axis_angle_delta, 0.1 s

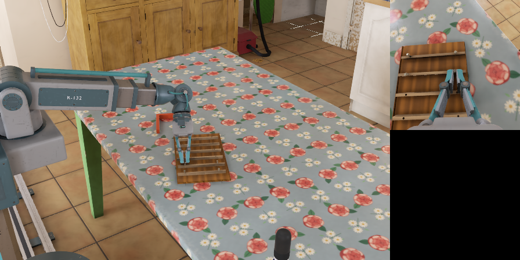R 524 -217 34, -27 -56 -79, -88 47 -2, 6. Base. Camera -124 -1386 914, 44 75 -50, 86 -52 -2

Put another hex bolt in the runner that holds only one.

position: 0.0 0.1 -0.4; rotation: -0.62 -0.78 -0.02 0.2; gripper: 0.5
